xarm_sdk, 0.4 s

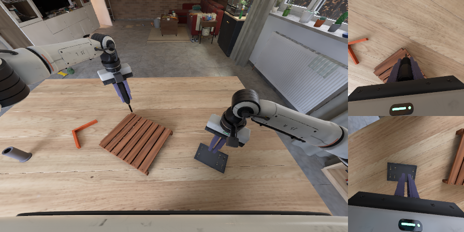R 359 -167 111, -3 7 -100, 50 86 5, 8. L 619 255 166, -1 -1 -100, 57 -82 0, 29. Base. Head 0 50. Camera 147 0 580, 64 0 -77, 0 -100 0
right.set_servo_cartesian([359.0, -166.8, 111.1, 177.3, -3.3, 149.8])
right.set_gripper_position(56)
left.set_servo_cartesian([618.6, 254.8, 166.0, 179.9, 0.5, 34.7])
left.set_gripper_position(194)
base.move(0.0, 0.0, 0.0)
head.move(-0.1, 50.0)

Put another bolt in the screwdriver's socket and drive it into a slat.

right.set_servo_cartesian([344.4, -211.6, 52.0, 180.1, 0.2, 150.7])
right.set_gripper_position(61)
left.set_servo_cartesian([618.6, 254.3, 167.7, 180.1, 0.4, 34.7])
left.set_gripper_position(0)
